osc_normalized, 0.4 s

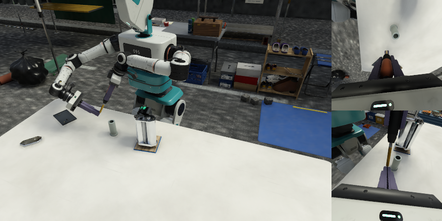R 435 -99 113, -39 70 -60, 87 48 0, 2. L 397 -30 231, 25 -43 -87, 83 56 -5, 29. Base. Camera 1114 838 887, -68 -45 -58, -54 84 -2

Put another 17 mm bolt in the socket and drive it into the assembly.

[0.000, 0.000, 0.000, 0.000, 0.000, 0.000, 1.00, -0.004, -0.001, -0.001, 0.139, -0.238, -0.483, 0.70, 0.000, 0.000, 0.000]
